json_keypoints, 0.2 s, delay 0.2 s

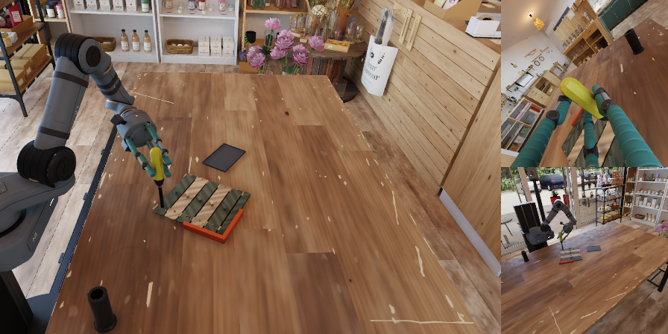R 463 122 161, 49 -84 -23, -87 -50 -2, 45. Base. Camera 590 -722 802, 11 79 -60, 99 -9 6
{"arm": {"points": [404.6, 222.4, 189.4, 491.6, 137.8, 162.0, 435.3, 105.3, 160.9]}, "base": [0.0, 0.0, 0.000]}

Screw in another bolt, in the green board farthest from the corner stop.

{"arm": {"points": [407.0, 222.7, 183.3, 486.5, 134.3, 153.6, 443.3, 109.4, 153.6]}}
